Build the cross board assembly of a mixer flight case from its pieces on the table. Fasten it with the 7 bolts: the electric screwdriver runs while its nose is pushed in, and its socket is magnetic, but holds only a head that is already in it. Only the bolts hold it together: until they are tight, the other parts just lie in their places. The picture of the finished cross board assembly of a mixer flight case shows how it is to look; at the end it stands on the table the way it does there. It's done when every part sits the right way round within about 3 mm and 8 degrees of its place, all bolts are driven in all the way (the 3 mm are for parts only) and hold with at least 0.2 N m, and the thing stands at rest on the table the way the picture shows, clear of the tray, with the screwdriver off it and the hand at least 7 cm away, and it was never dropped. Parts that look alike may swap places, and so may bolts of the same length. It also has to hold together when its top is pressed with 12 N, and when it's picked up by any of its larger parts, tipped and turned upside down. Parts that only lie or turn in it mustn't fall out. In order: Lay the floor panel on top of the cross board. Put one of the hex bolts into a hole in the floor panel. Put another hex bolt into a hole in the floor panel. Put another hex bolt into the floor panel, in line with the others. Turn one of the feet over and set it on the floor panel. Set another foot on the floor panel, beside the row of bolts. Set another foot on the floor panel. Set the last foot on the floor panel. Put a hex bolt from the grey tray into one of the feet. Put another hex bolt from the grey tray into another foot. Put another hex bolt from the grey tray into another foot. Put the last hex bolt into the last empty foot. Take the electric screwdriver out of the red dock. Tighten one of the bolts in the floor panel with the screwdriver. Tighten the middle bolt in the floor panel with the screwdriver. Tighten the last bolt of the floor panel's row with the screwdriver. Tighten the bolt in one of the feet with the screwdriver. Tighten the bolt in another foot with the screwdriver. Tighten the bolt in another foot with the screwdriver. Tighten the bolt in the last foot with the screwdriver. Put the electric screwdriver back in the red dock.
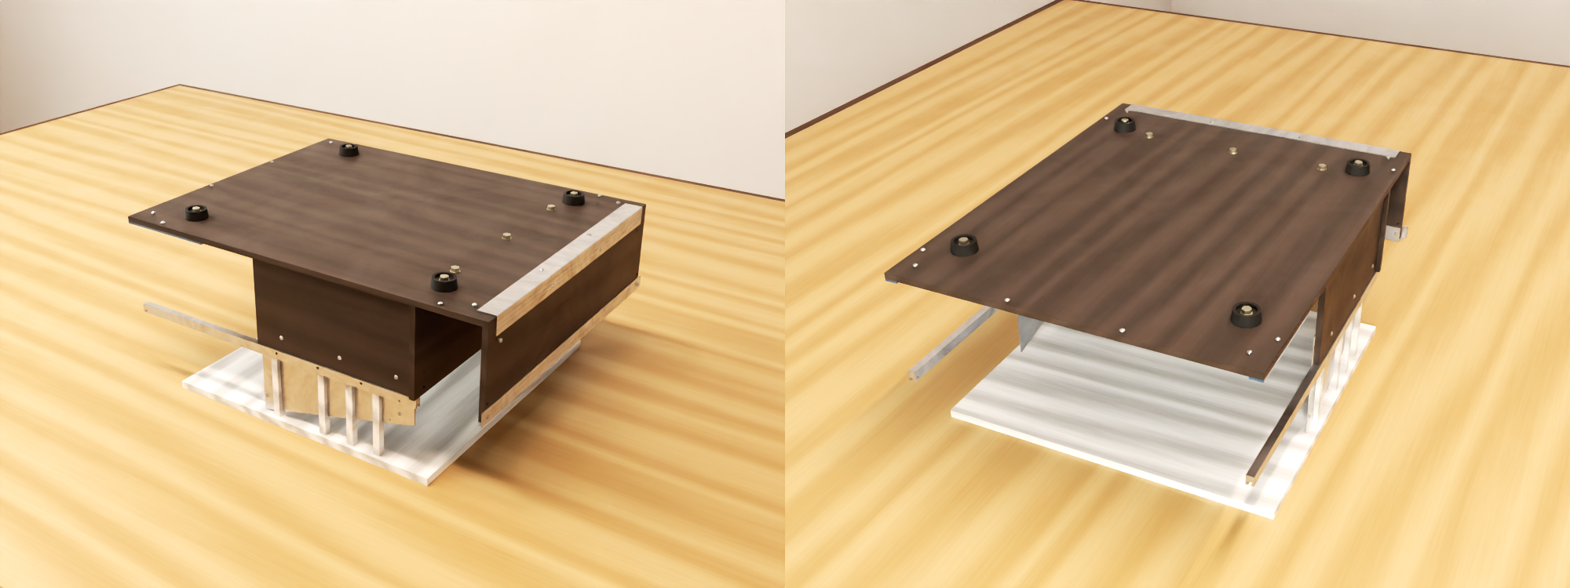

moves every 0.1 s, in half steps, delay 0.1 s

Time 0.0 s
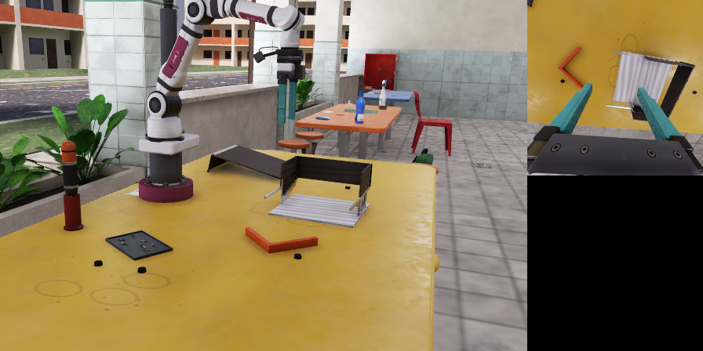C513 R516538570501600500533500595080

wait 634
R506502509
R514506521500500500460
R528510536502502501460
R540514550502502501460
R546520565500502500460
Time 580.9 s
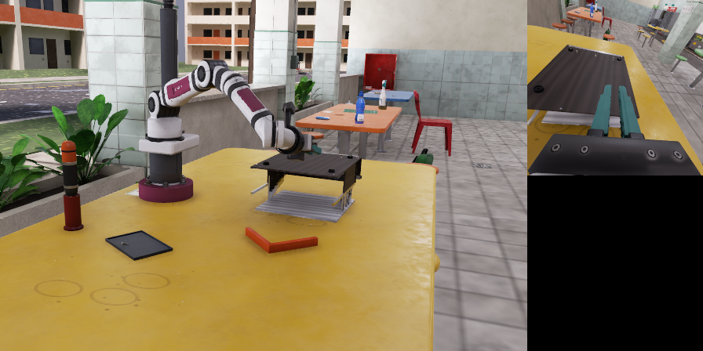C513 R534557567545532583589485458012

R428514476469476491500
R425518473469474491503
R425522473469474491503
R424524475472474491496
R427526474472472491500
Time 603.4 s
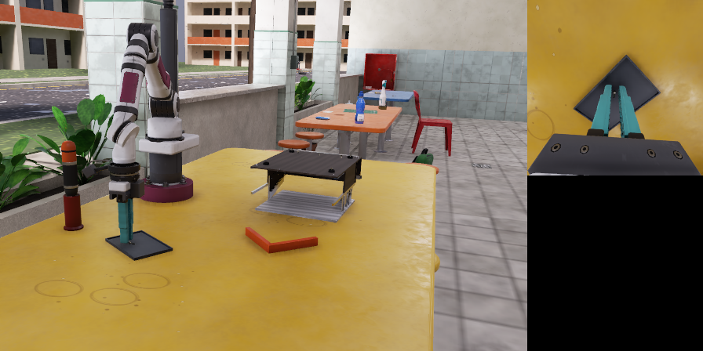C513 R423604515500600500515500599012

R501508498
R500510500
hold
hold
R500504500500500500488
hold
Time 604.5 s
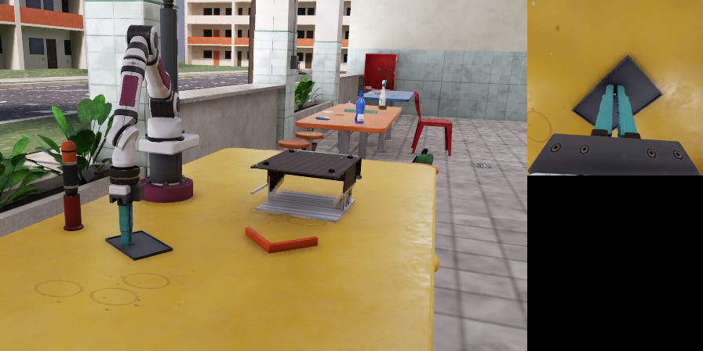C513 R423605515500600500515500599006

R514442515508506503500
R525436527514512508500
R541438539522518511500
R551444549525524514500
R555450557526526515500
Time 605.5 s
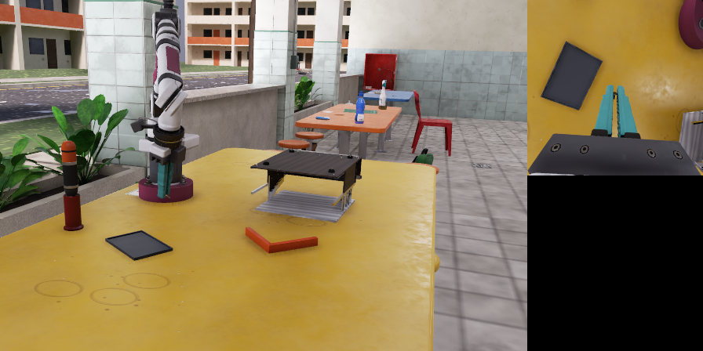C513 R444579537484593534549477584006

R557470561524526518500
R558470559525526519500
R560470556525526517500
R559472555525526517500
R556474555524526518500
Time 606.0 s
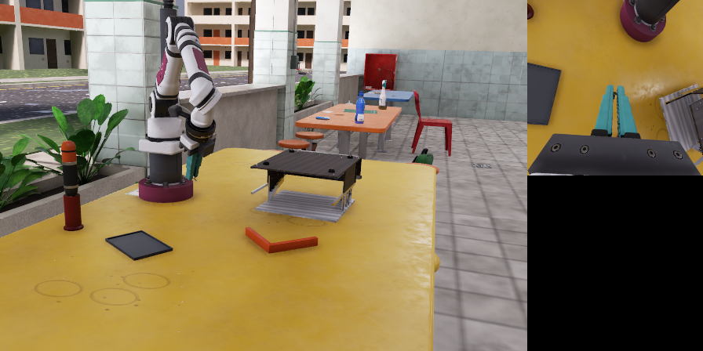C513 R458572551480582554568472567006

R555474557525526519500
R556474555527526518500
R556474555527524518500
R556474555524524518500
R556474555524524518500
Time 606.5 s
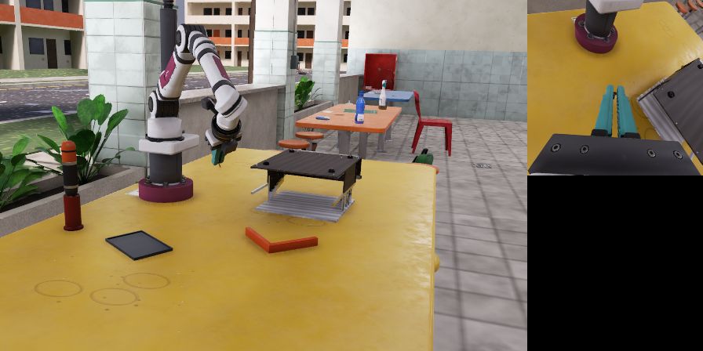C513 R474564567482562576587474542006

R557472551525524519500
R559474548527524521500
R561476546525524519500
R559478545525524519500
R560480543527522521500
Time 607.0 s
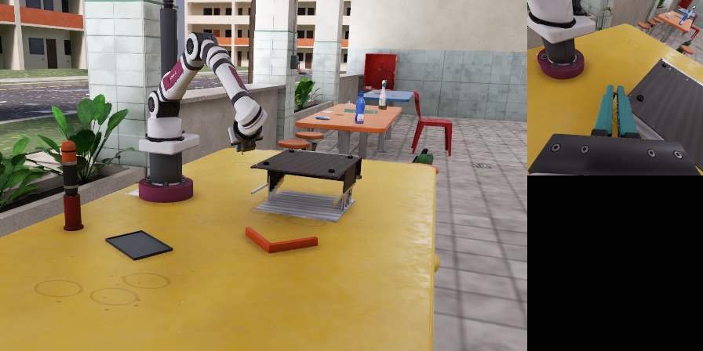C513 R489557580490541590597484518006

R560492540528520519500
R557506538527520518500
R544522531521518516500
R528540519513512510500
R516542509506506505500
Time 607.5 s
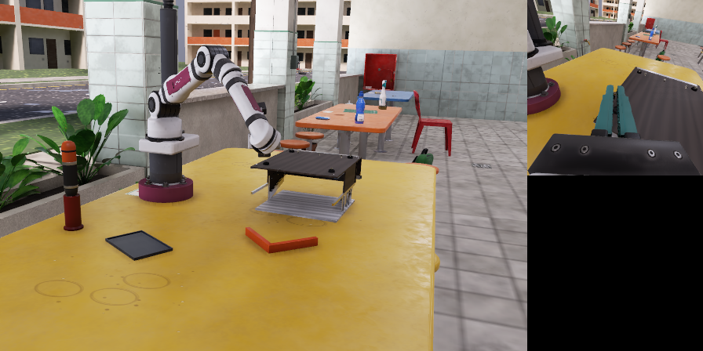C513 R502559589500520598600499501006

R506532502
R501518498500502500500
hold
R500502500
hold
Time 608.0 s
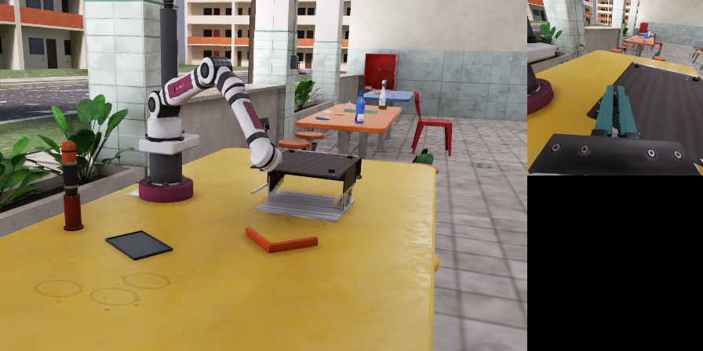C513 R504565590501517598600500498006

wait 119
R500504500499500502500
R500508500498500503500
hold
hold
hold
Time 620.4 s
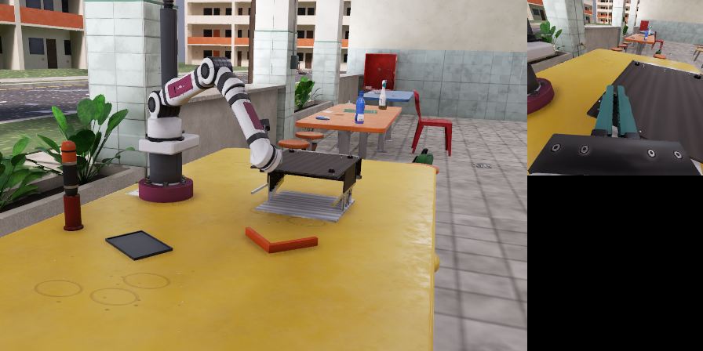C513 R504566590501519598600501499006

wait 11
R500504500
R500508500
hold
R499502502
R499502502
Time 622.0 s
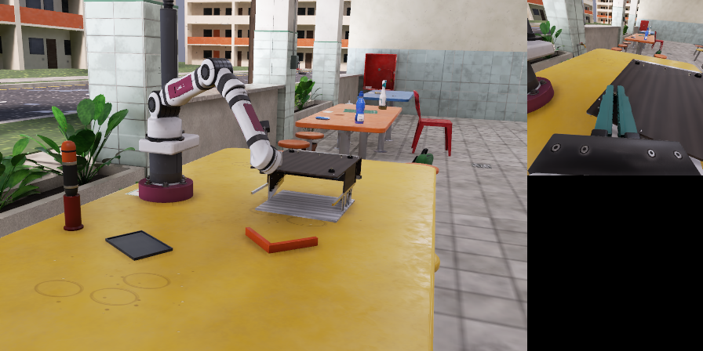C513 R504567590501519598600501499006

R500502500
R500502500
R500502500
R500502500
hold
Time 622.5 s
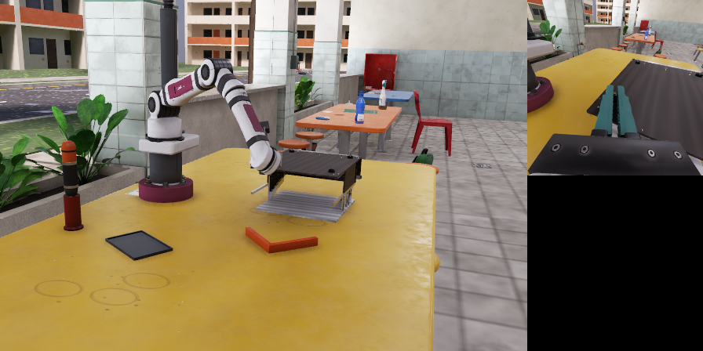C513 R504567590501519598600501499006

hold
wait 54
R500500500500500500514
R500500500500500500506
hold
hold
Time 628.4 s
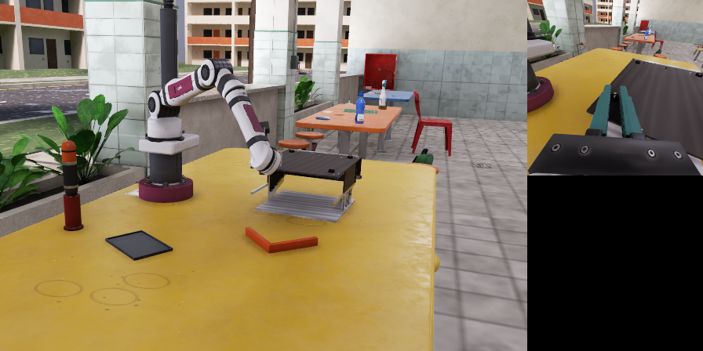C513 R504567590501519598600501499019

hold
R500490500
R498474499
R484460491497498500500
R462452481494492498540
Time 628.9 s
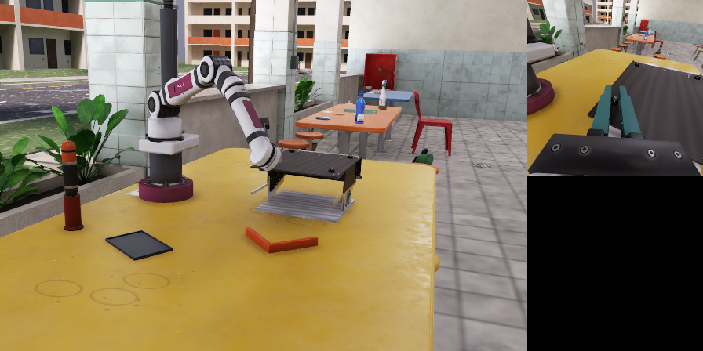C513 R502562589501520598600502499012

R439460471492488497540
R421476462490484497540
R412490453487482498538
R410496449487482498500
R412502448490480497500
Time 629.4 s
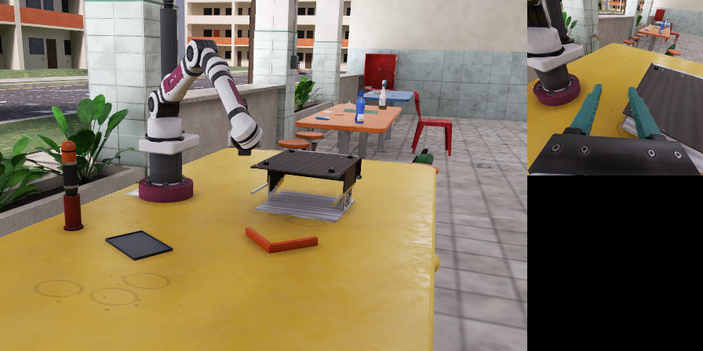C513 R484556580491529595600499509054

R410506447490480497500
R410510449490480497500
R410510454490480497500
R410510454491480498500
R409510451491478498500
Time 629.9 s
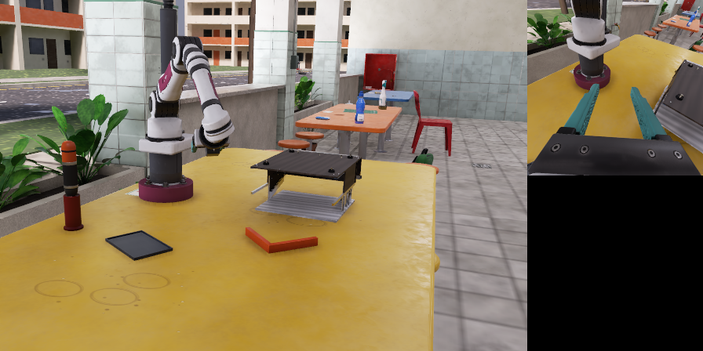C513 R461558567478538590597498525056

R410508447491478498500
R410508444491480498500
R410508444493480500500
R411506445493478500500
R411504445493478500500
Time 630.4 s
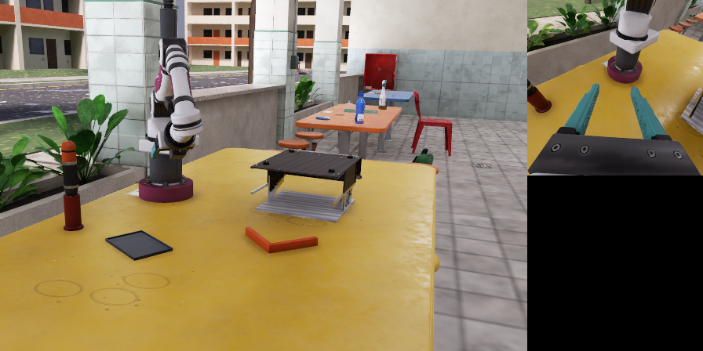C513 R437560553465545582591498540056

R410506444493480500500
R408508445496480499500
R407508447496480499500
R408508450497480500500
R409510451497480500500
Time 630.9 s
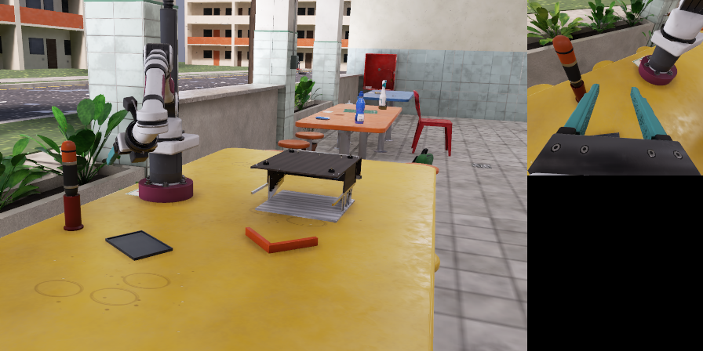C513 R413562539453549573584499555056

R408516463497480500500
R404520475497482500500
R417526497499488502500
R437532520499492502500
R455530529
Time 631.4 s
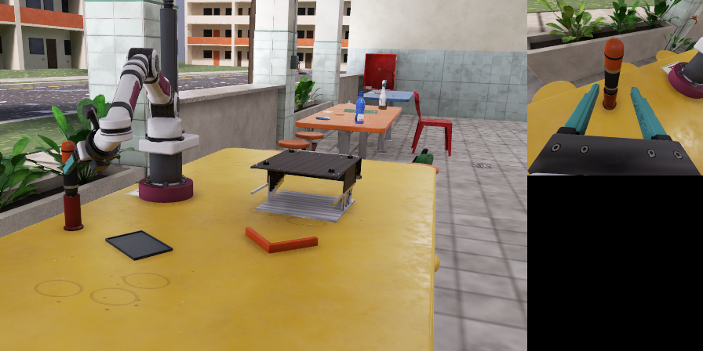C513 R390567534444550566576500565056

R473522525
R486514515
hold
hold
R500500500
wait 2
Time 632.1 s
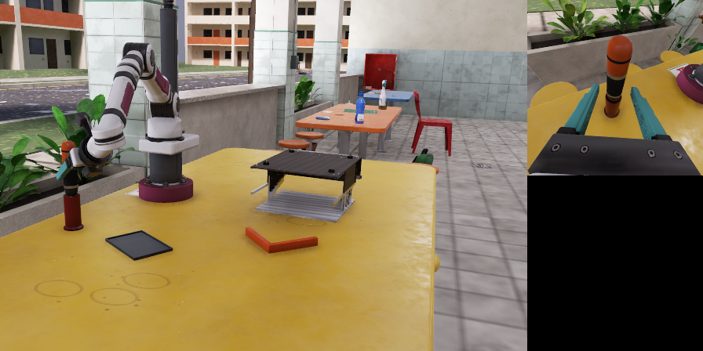C513 R385571538443550565575500566056

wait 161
R495504506
R487510518
R479516527
R474520531
R475520526
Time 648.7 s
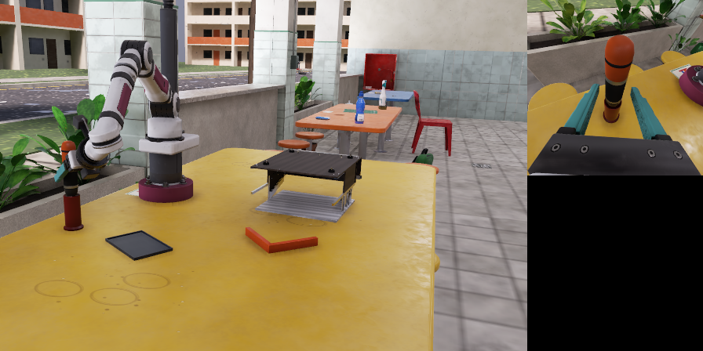C513 R381574543443550565575500566056

R480514520
R487508510
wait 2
R502500501500500500460
R500500500500500500460
R500500500500500500460
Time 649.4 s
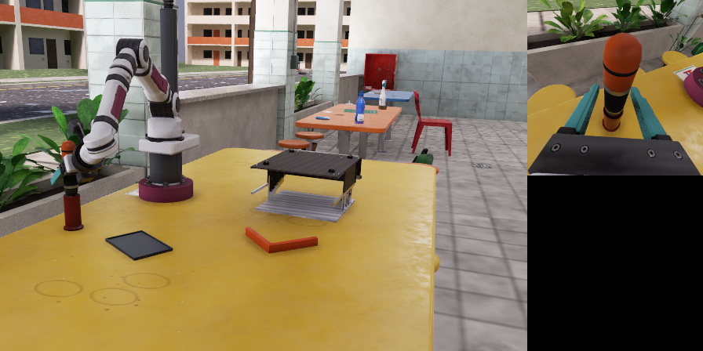C513 R378577546443550565575500566056

hold
hold
R500500500500500500460
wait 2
R500496500
R498482499
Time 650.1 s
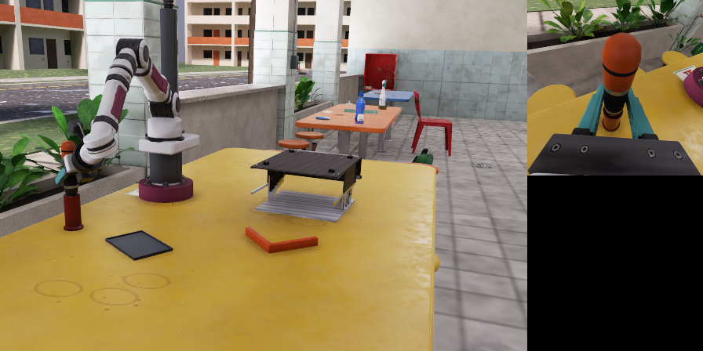C513 R378577546443550565575500566034

R498462499
R499438502
R499418504
R500406503
R509406504502502501500
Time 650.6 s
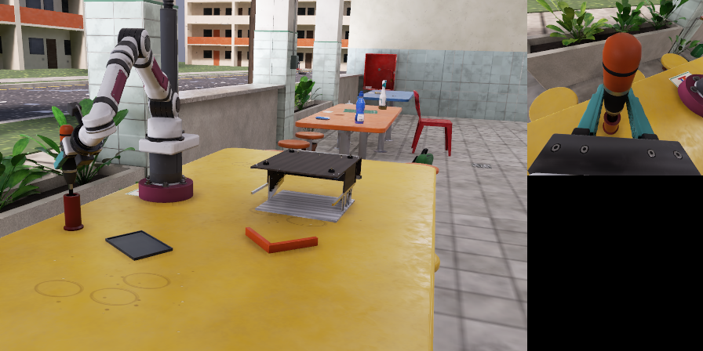C513 R378564546443551564575500566034

R542420511497506500500
R572440517496512499500
R591462522494516498500
R600480523494518498500
R600490523494518498500
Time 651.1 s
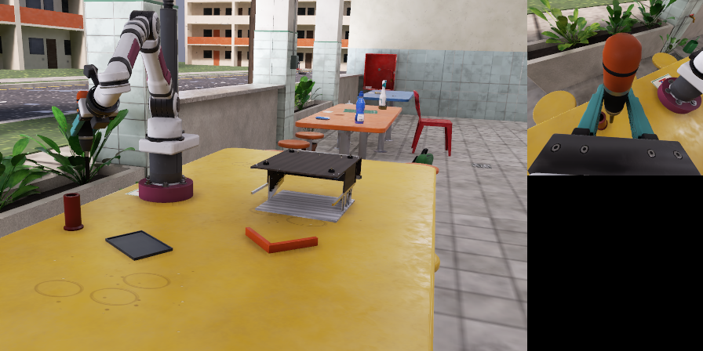C513 R391546550448554566579502561034

R599496525494518495500
R602498527494518495500
R605502527495518496500
R603504523495518496500
R604506519495518496500
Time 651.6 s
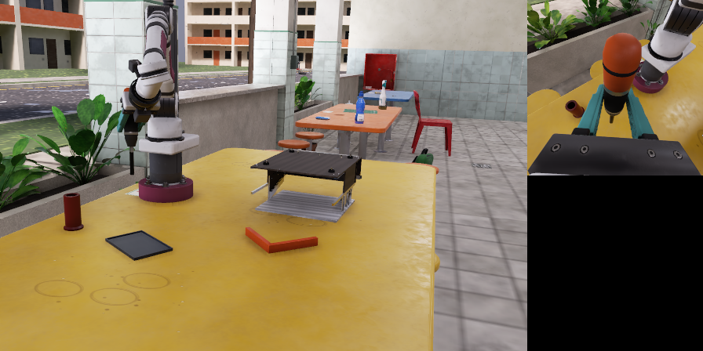C513 R418545556459559569587504548034

R605504520496518495500
R605500524496518495500
R601498529498518496500
R597496534498518496500
R597490538500518497500
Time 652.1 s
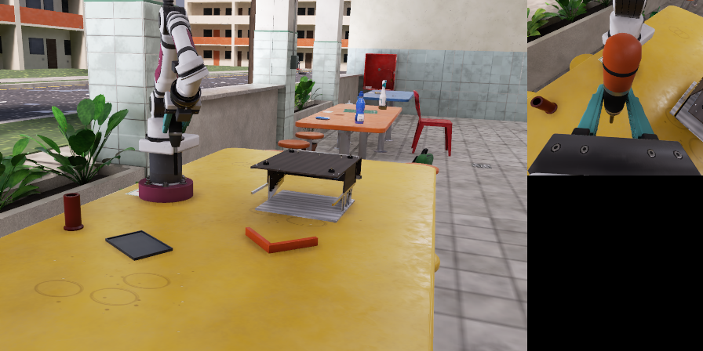C513 R445545562471563572594503535034

R597486541500518497500
R596488545501518498500
R594490549502518497500
R593486553502518497500
R589482555502518497500
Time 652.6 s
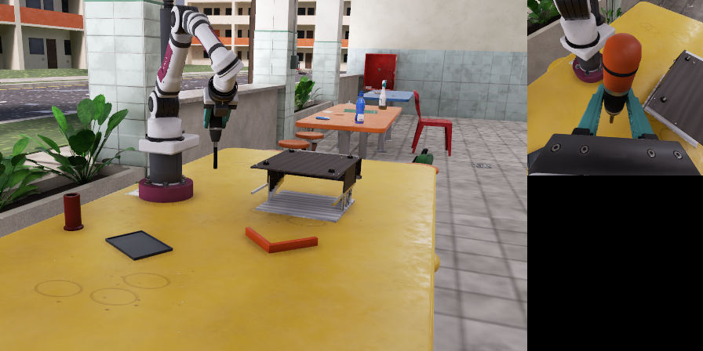C513 R470543574483563576598502521034

R588480552504518498500
R590480551504516498500
R591482549504516498500
R591482549504516498500
R593480553506518499500
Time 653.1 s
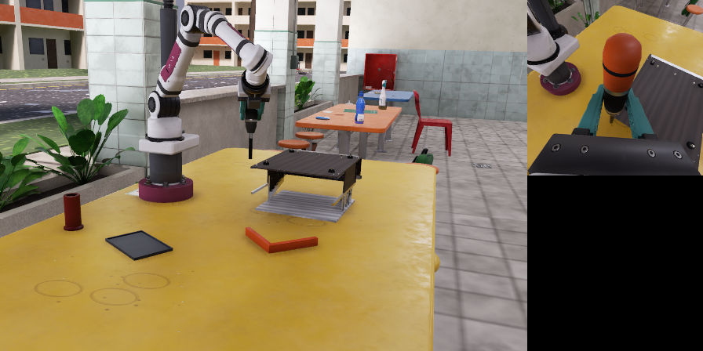C513 R494538588494562578600501508034

R590480556504518498500
R592482555504516498500
R594480551505516496500
R591478552507516498500
R590478553507518498500
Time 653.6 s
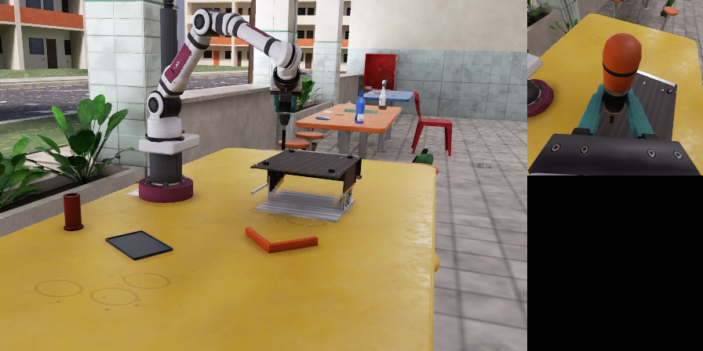C513 R521533603505558581600500494034

R591478552507518498500
R591480552507518498500
R590482551504518498500
R591488549505518496500
R594496549507518498500
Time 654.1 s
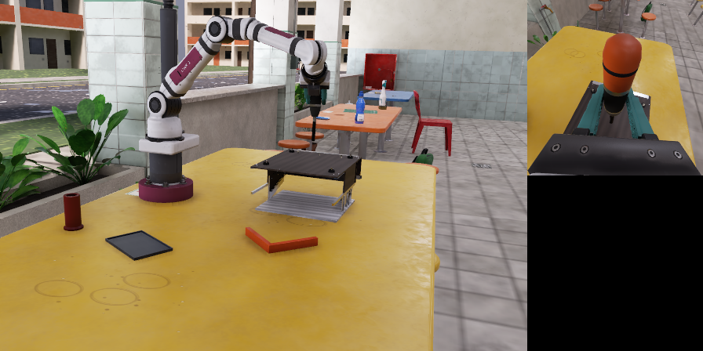C513 R542528616515555582598501482034

R592506547507518498500
R579524542505516496500
R562538534505514496500
R535542519
R515536506
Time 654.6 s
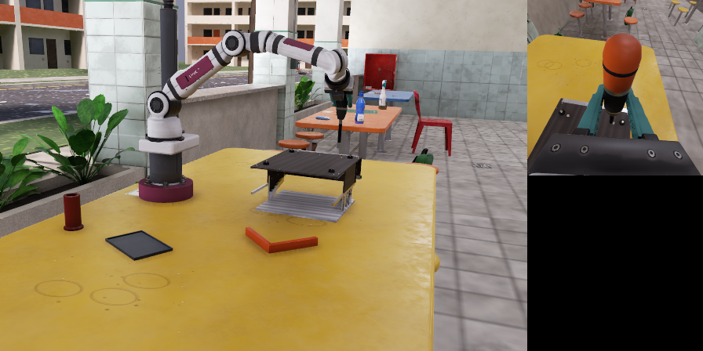C513 R563532628526551582595501470034

R504520501
R500508500
R498504499
hold
hold
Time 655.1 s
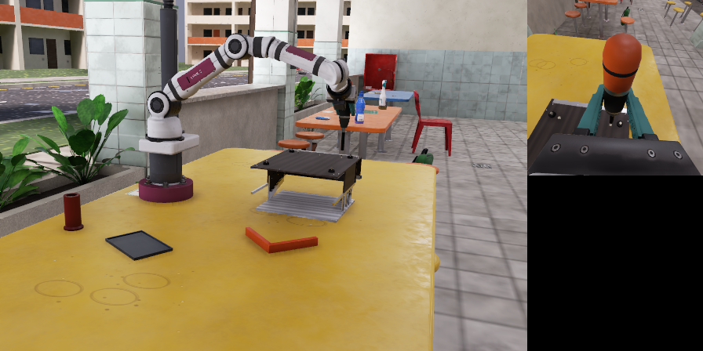C513 R565538629528550582595500468034

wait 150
R500502497
R496510495500502500500
R496512495
R500510497
R500508500
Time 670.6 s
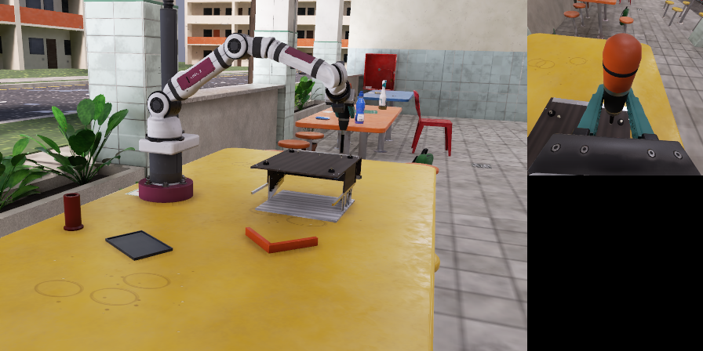C513 R564539628528550582594500467034

R500504500
hold
R498500499
hold
hold
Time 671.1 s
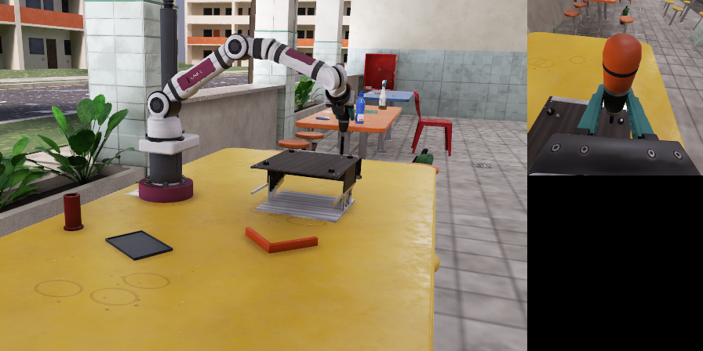C513 R564541628528550582594500467034

hold
hold
hold
hold
hold
hold
hold
hold
hold
hold
hold
R500498503
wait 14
R500500500
R500502500
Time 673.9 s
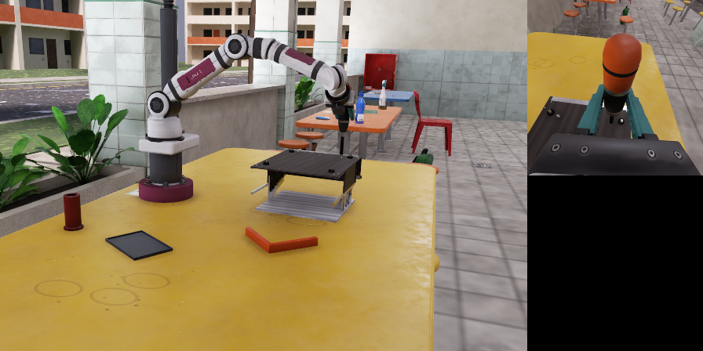C513 R564541628528550582594500467034

R500504500
hold
R500498497
R500498497
hold
